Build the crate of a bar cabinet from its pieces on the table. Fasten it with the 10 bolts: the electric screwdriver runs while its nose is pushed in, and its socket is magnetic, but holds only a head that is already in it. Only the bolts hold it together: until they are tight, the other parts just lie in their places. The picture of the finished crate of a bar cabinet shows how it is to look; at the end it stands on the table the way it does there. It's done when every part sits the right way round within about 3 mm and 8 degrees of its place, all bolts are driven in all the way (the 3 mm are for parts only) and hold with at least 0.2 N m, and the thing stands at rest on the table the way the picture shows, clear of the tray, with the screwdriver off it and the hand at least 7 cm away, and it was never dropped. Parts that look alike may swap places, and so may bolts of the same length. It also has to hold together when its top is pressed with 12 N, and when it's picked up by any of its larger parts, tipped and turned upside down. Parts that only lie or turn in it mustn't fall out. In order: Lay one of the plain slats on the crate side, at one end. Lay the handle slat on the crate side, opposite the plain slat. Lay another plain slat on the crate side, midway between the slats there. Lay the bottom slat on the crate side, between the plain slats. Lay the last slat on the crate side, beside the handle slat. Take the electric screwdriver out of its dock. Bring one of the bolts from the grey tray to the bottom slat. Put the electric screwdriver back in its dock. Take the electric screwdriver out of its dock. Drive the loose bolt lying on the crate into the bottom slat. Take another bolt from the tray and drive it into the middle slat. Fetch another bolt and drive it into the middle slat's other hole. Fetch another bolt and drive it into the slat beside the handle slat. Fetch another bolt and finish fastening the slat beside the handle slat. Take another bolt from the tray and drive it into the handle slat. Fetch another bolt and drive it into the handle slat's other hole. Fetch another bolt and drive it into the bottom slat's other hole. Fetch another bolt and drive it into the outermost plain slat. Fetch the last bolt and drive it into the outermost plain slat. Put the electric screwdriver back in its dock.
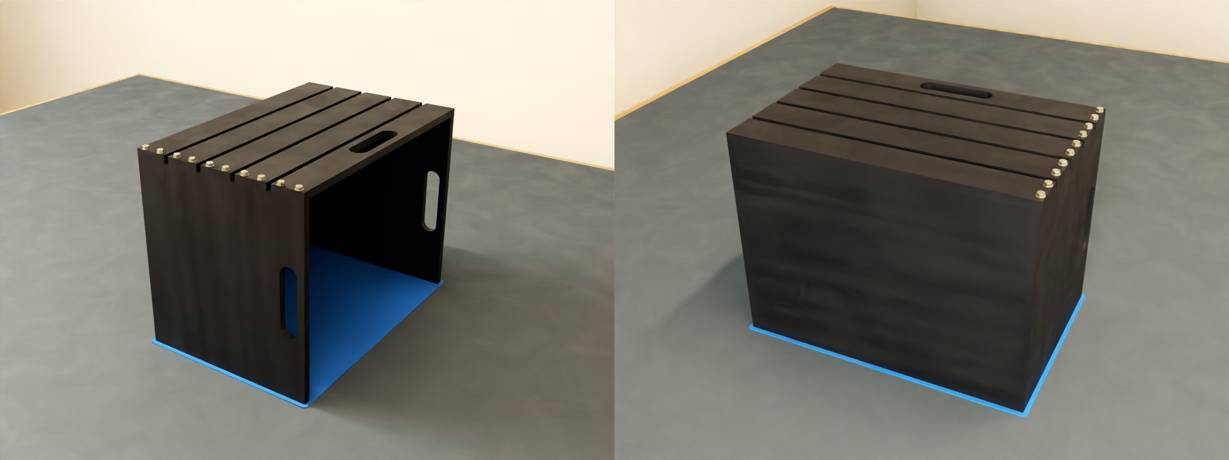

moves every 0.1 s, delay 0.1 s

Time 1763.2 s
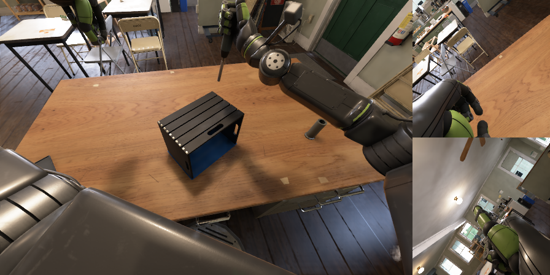C554 R506531376406476525530482594000t565596580i522534563m506532559r488529554l472541570e592562288 L435545359500600500516500401002t518466606i518441608m507457574r490460566l479461559e384531295

R550509510500508500500
R550509510500508500500
R551509511499508500500
R552509511499508500500
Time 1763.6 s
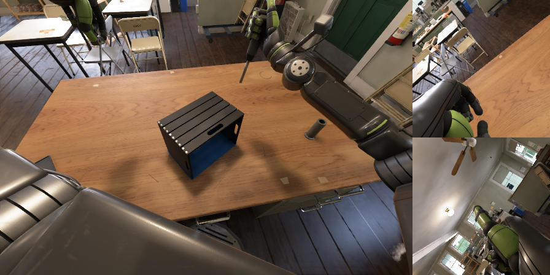C554 R527536382410475536541483590000t565596580i522534563m506532559r488529554l472541570e600568282 L435545360500600500516500401002t518466606i518441608m507457574r490460566l479461559e384531295

R552509510500507500500
R552510509500507500500
R551511506499508500500
R550512501499508499500
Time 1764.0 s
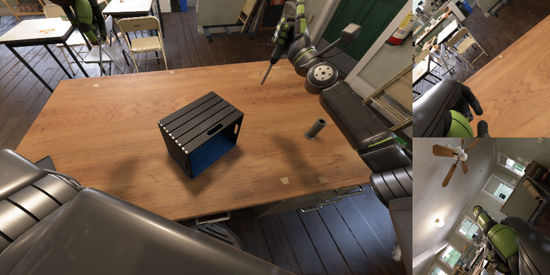C554 R550540387415475546551484585000t565596580i522534563m506532559r488529554l472541570e602578277 L435545360500600500516500401002t518466606i518441608m507457574r490460566l479461559e384531295

R550514495499508498500
R550516491498508498500
R550515489498508498500
R550515489498507497500
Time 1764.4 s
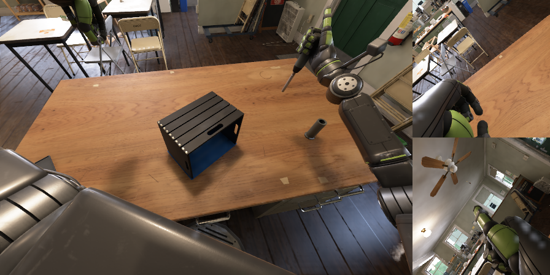C554 R569547386420478555559484579000t565596580i522534563m506532559r488529554l472541570e606585269 L435545359500600500516500401002t518466606i518441608m507457574r490460566l479461559e384531294

R550516489498507497500
R550517488498508497500
R548517487498508497500
R548516488498507497500e502510487
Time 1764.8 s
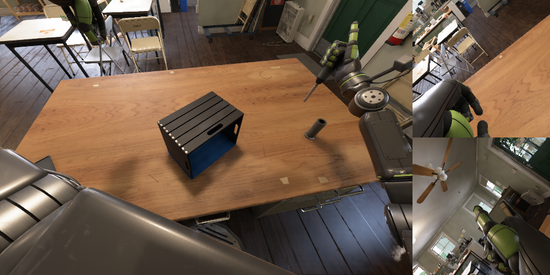C553 R593556381427483566568484572000t565596580i522534563m506532559r488529554l472541570e609590261 L435545360500600500516500401002t518466606i518441608m507457574r490460566l479461559e384531295

R547517489498507497500
R544518491498507497500
R538519492499506498500
R527521494499504499500
